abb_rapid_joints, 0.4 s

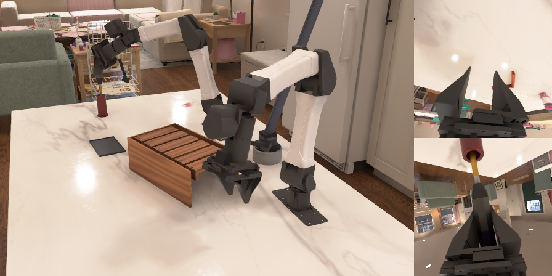R joints -41 15 89 16 90 0, 459 -649 956, 65 -57 -50, 66 75 0, 30. L joints -22 -9 109 65 90 0, 292 393 896, 24 10 -97, -36 93 0, 50. Camera 699 1231 1443, -33 -86 -40, -93 36 0
T_ROB_R: MoveAbsJ [-41.1,15.1,89.3,15.8,90.2,0.0], vmax, fine, tool0;
T_ROB_R: g_MoveTo 29.9;
T_ROB_L: MoveAbsJ [-21.6,-9.2,108.9,65.3,90.1,-0.3], vmax, fine, tool0;
T_ROB_L: g_MoveTo 49.5;

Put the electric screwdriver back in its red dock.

T_ROB_R: MoveAbsJ [-41.1,15.5,99.0,5.1,90.1,0.0], vmax, fine, tool0;
T_ROB_R: g_MoveTo 19.9;
